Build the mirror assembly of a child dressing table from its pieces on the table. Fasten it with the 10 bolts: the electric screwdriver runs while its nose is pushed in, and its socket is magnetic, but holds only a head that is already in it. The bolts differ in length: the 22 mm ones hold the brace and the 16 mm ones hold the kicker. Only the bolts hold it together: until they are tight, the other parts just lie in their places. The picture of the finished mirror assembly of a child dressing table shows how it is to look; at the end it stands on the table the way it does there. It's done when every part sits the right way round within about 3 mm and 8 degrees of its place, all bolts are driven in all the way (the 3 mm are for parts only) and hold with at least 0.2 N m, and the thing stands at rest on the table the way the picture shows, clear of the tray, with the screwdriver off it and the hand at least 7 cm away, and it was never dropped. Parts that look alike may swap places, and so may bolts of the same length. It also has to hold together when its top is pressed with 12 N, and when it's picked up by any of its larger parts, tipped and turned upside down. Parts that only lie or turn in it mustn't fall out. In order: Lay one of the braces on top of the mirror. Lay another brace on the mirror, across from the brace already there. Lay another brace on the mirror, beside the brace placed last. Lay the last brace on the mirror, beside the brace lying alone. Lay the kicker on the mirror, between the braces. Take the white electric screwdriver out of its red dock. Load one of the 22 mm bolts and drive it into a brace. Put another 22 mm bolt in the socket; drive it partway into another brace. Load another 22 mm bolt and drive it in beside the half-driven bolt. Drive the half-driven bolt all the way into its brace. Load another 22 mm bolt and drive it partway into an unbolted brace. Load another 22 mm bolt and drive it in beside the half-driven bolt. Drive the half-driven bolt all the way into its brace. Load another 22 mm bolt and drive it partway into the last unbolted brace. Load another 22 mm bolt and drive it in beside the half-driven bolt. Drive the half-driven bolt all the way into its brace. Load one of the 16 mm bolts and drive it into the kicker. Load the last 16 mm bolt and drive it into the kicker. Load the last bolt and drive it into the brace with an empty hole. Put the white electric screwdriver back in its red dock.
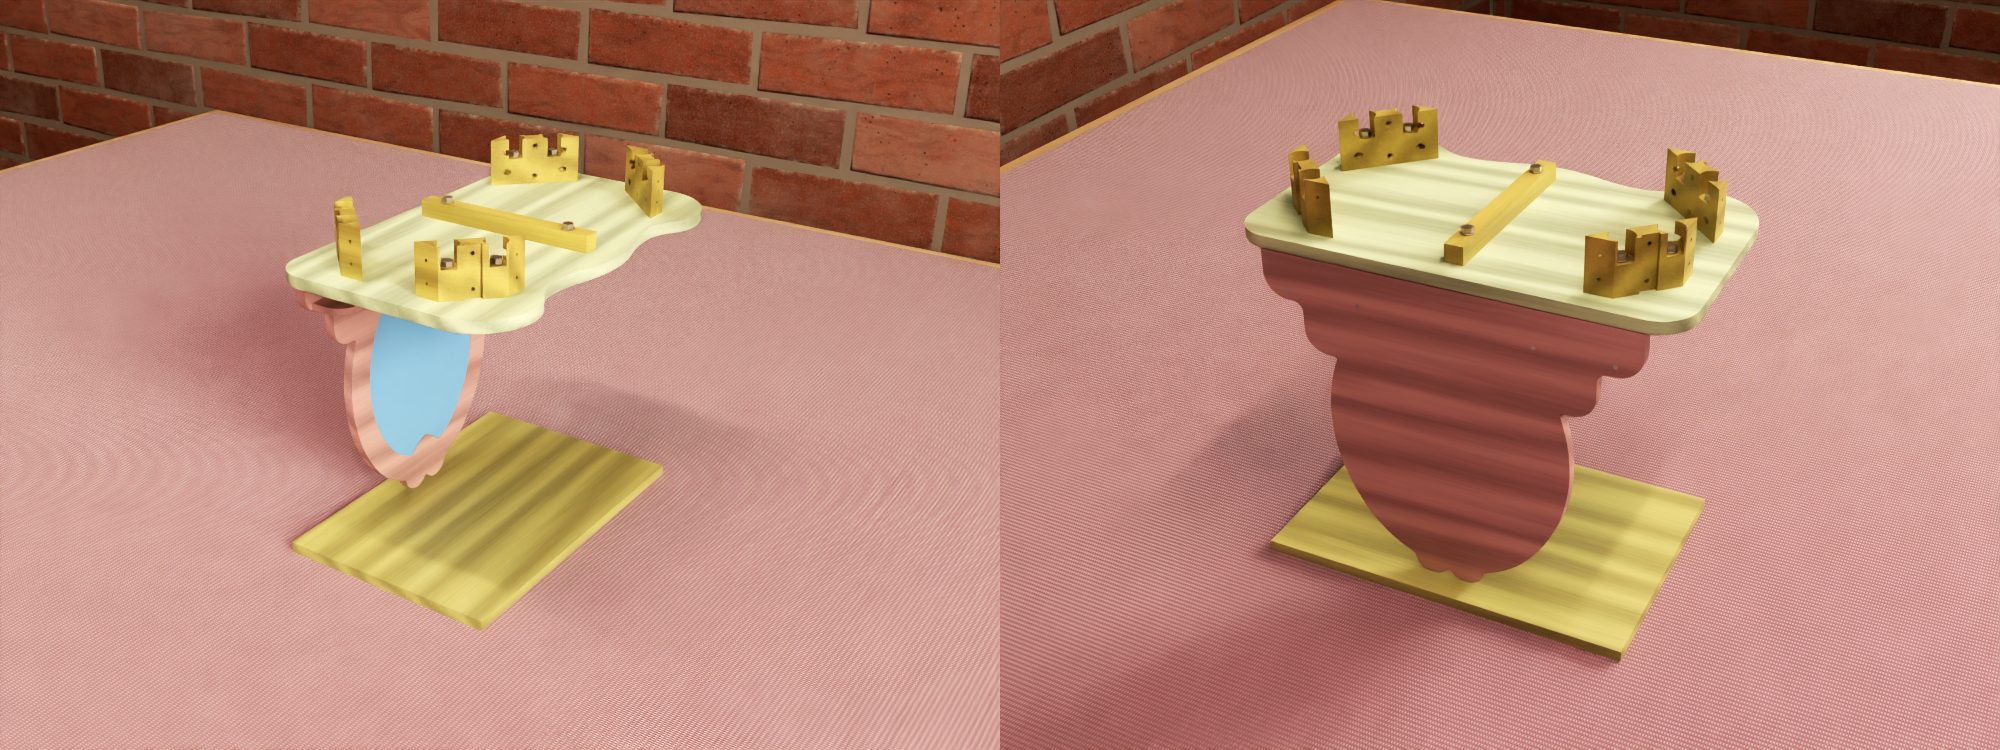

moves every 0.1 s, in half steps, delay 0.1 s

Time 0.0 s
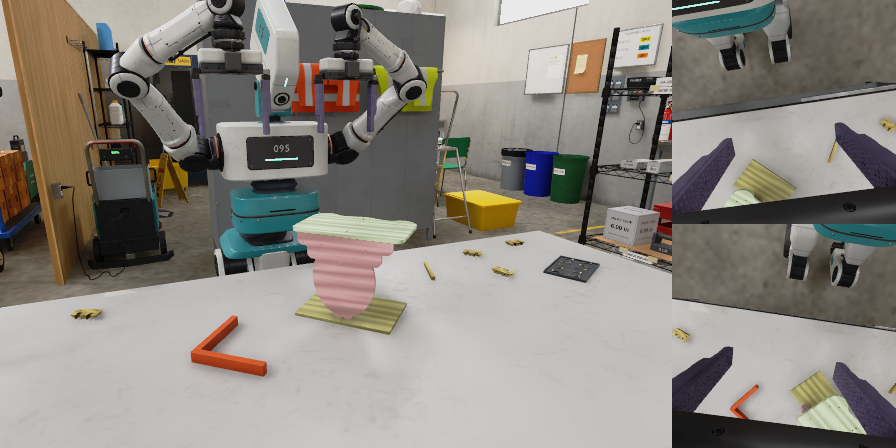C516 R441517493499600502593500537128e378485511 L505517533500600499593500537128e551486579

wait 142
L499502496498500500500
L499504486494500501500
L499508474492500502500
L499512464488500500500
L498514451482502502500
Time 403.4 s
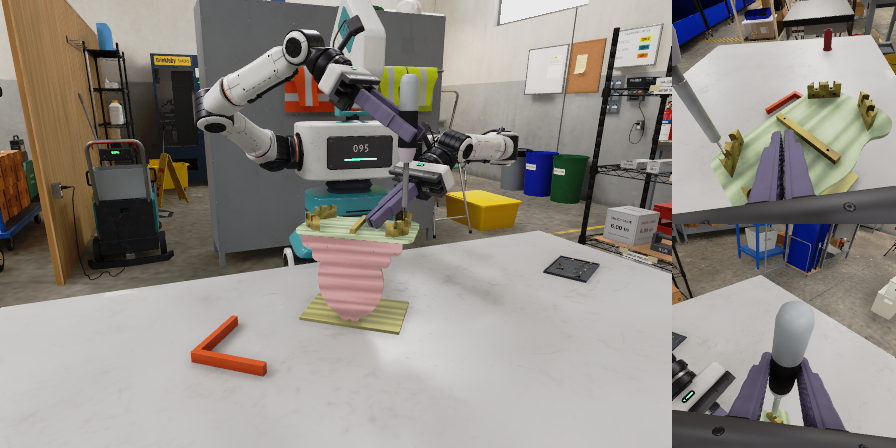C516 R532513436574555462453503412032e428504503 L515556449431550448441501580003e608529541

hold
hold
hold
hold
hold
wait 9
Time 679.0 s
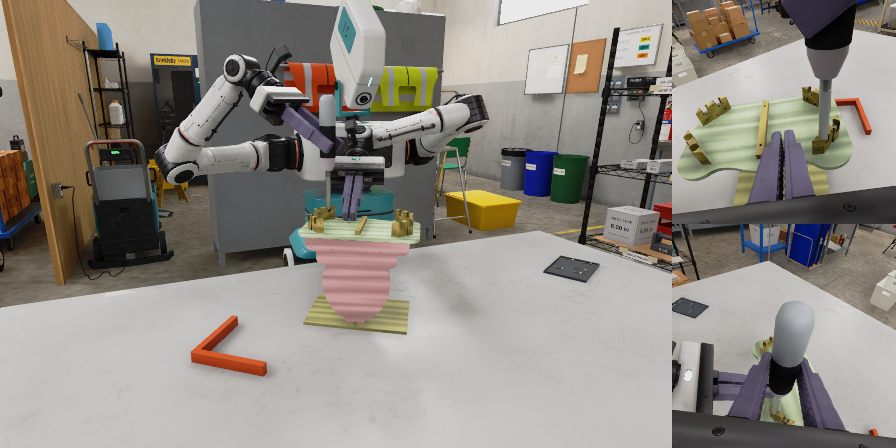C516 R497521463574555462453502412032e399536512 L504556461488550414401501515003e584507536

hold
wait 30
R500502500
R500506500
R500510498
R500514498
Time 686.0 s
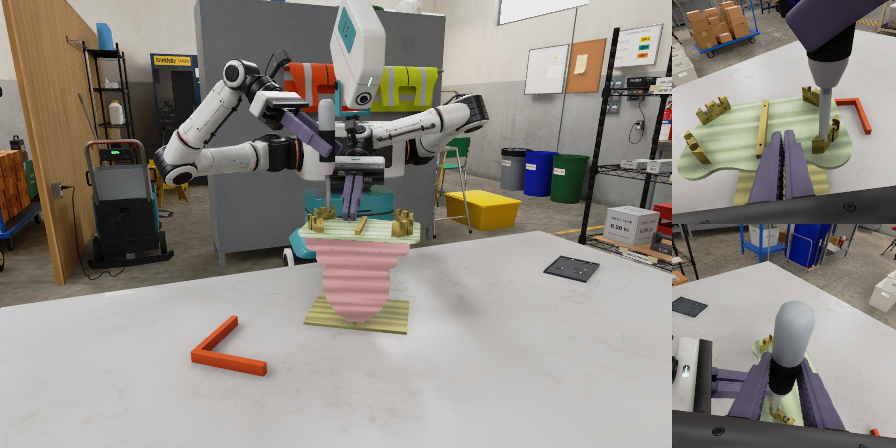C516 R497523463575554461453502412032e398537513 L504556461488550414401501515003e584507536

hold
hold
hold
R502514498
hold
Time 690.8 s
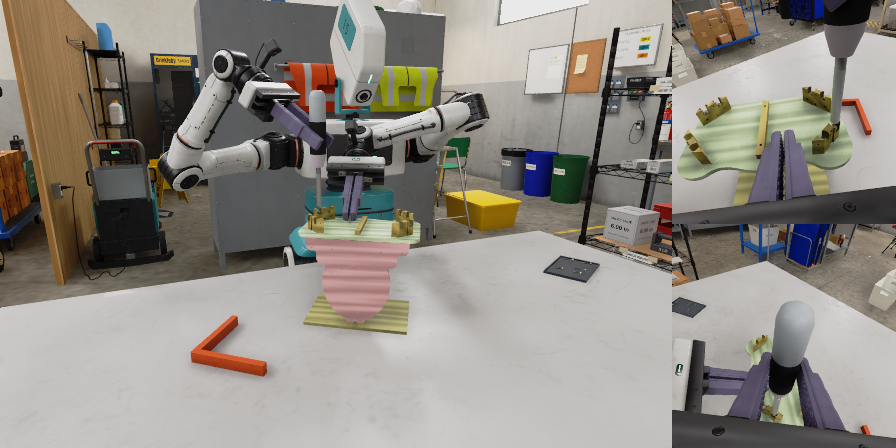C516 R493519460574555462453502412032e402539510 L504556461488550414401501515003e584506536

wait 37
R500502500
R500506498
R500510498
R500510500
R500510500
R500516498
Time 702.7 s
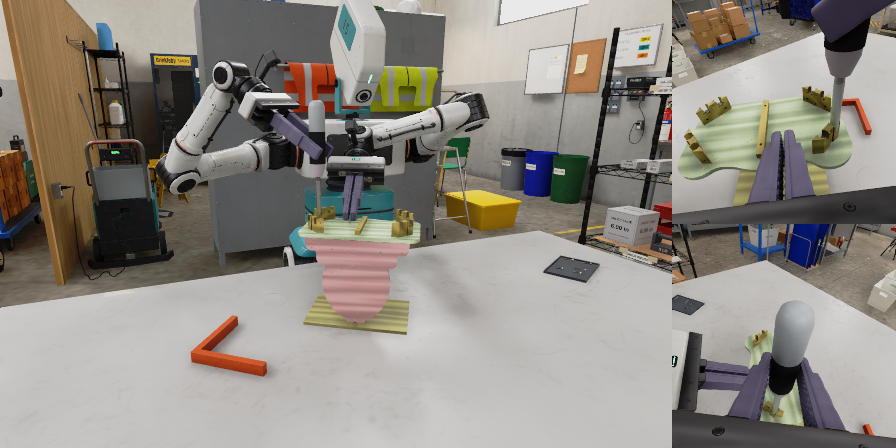C516 R492523460575554461453502412032e399542513 L504556461488550414401501515003e584506536

hold
hold
hold
hold
hold
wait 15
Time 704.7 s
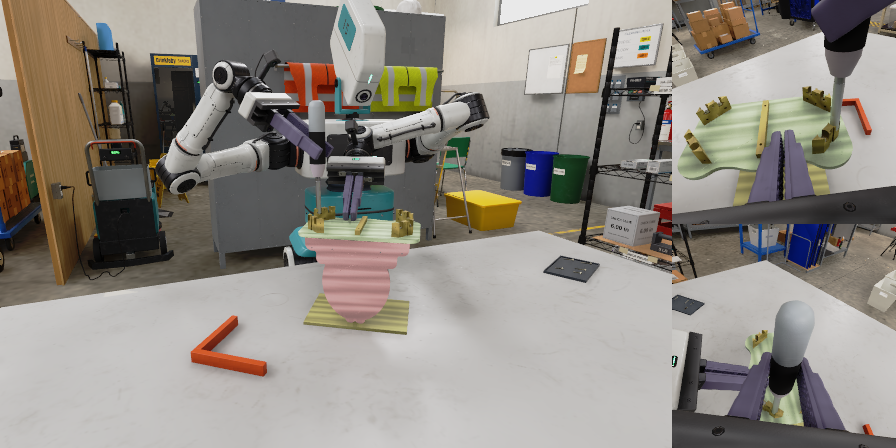C516 R492523460575554461453502412032e399542513 L504556461488550414401501515003e584506536

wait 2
R502512498
R502508498
R502500498
R502496498
R502490498
R502478498
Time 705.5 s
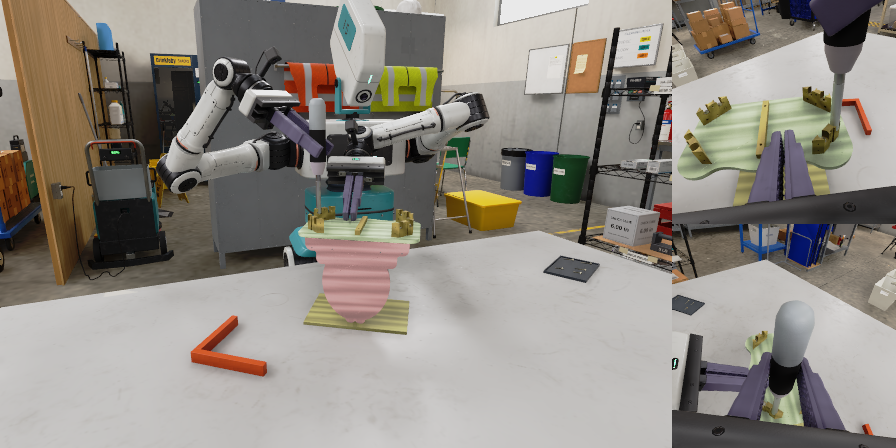C516 R493522459574555462453502412032e400541512 L504556461488550414401501515003e584506536

R500460500
R500448502 L500500502
R500442500 L500488500504500499505
R500442500 L502462500
R500448502 L507444503
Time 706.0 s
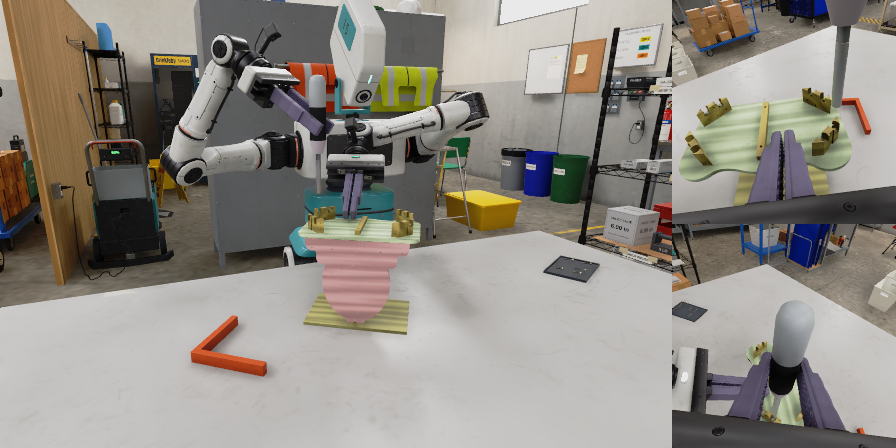C516 R493510459574555462454502411032e405535507 L504554461488551415401501515003e584505536

R500466502 L522454510504496501500
R500484500 L542474518509492502500
L566498526513488504500e545484524
L582518535517484505500
L593530537519482504500
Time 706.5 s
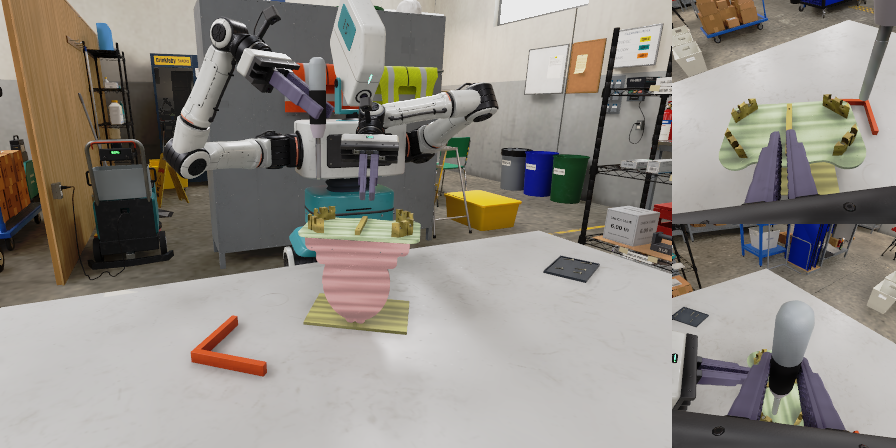C516 R493504459575555462453502412032e409531505 L515546465493557418400498508007e591500541

L597534536521482504500
L597534538521482504500e564506534
L596532540521482504500
L595530538521482504500
L595532538521482504500
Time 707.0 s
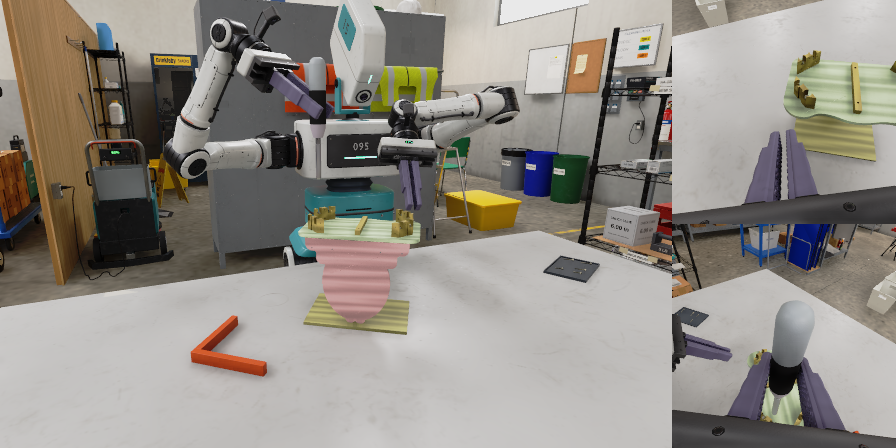C516 R493504459575555462453502412032e409531505 L542555476502571430401494490007e609502550

L593532538519482504500e553512542
L593534538519482502500
L593530538521482502500
L596528540521482504500
L596528540521482504500
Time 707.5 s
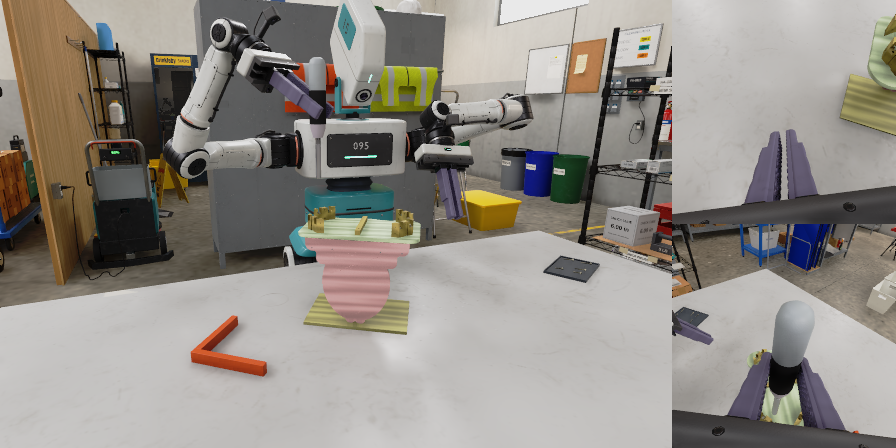C516 R493504459575555462453502412032e409531505 L567563486510583446404493473007e624507562

L594532540521482504500e536518550
R498498500 L592530541521482504500
L592526541519482504500
L592528543519482504500
L592530543521482502500
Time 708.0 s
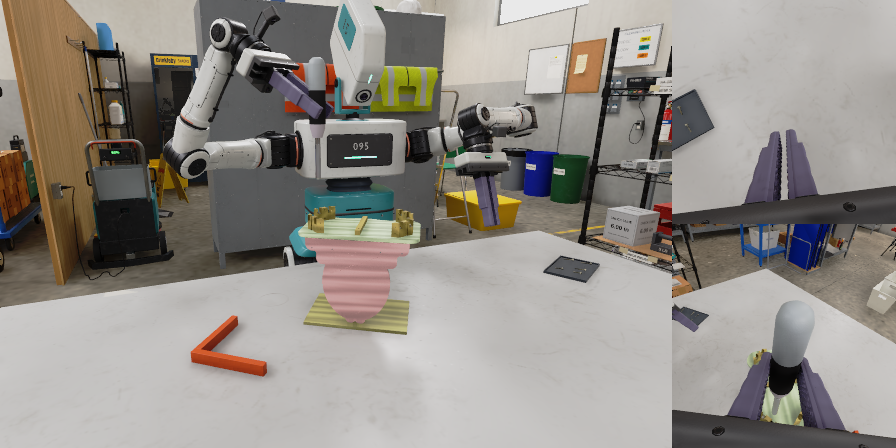C516 R492504459575555462453502412032e409531505 L593571498513592464410495456007e635513576

L592530543521482502500
L592528543519482504500e516514540
L592528543519482504500
L594526540519482502500
L593528538521482502500
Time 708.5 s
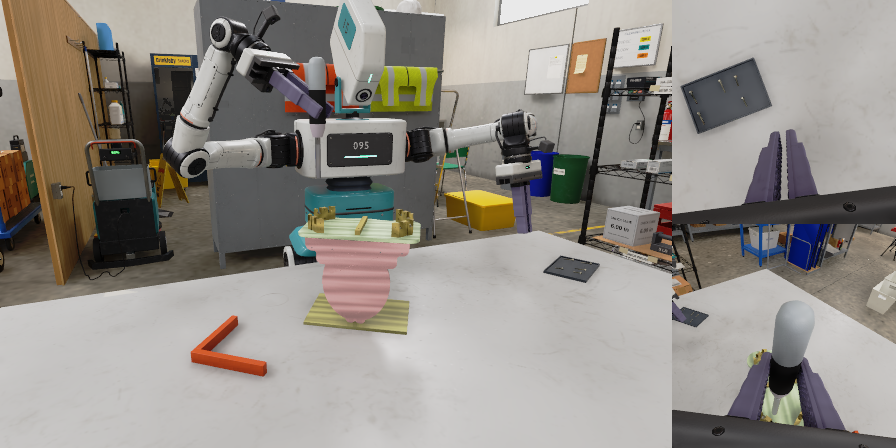C516 R492504459575555462453502412032e408531505 L619579509513598484419501441007e640518588

L593526538521482504500
L590526543519482504500
L588526544519482502500
L577530538516484501500
L561534529513488502500
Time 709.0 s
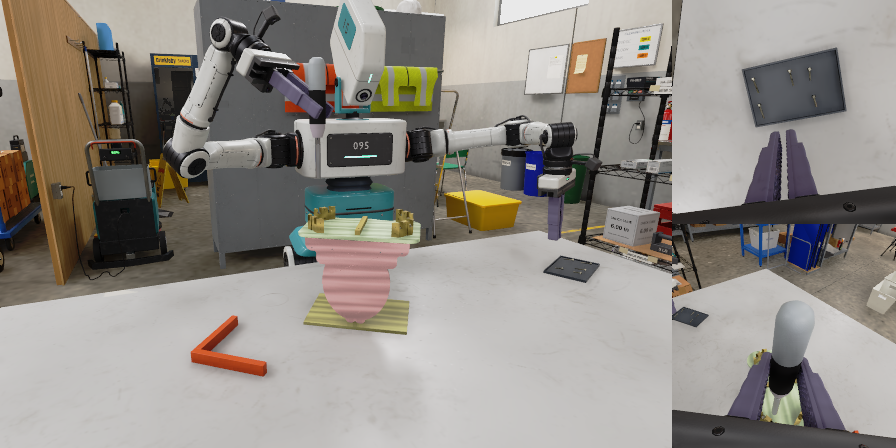C516 R492504459575555462453502412032e408531505 L644587520509599505430510429007e642523592

L538538517508492500500e499504494
L518536507
L506524499
L500512500
L498504500500500500500
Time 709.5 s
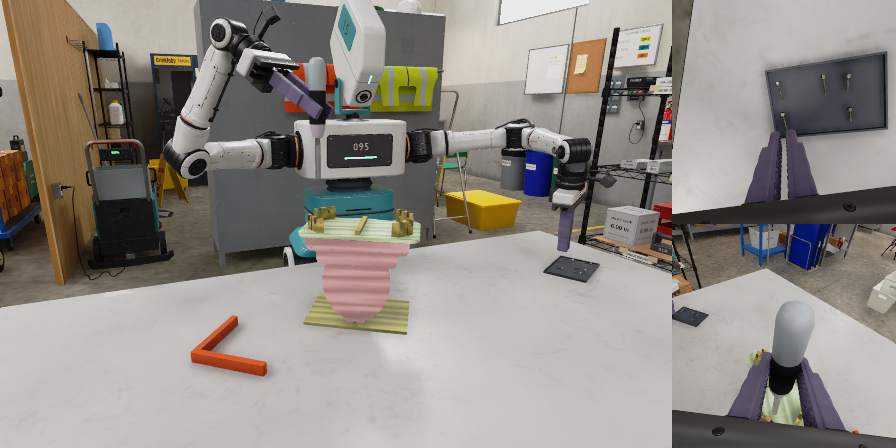C516 R493504459574555462453502412032e409531505 L651595523508599511433514427007e642525592

hold
hold
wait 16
L504506497
L509512494
L511518492
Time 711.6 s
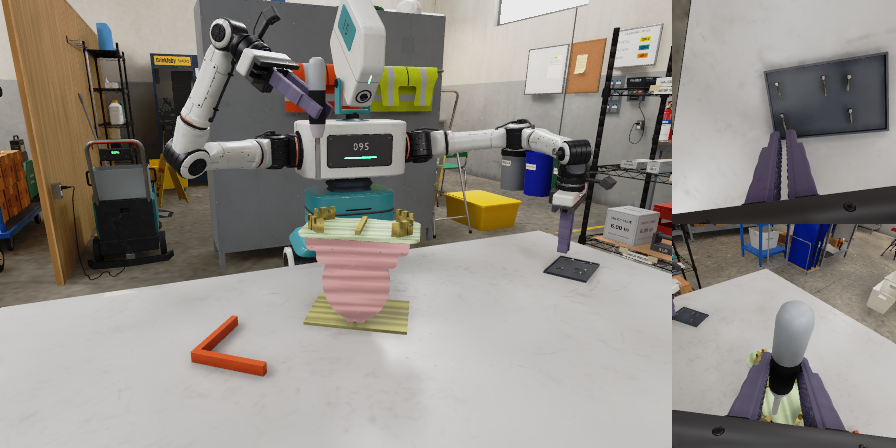C516 R492504459574555462453502412032e409531505 L651596523508599511433513427007e642525592

L508520490
L507520493500500498500
L504516497
L500510500
L498504498
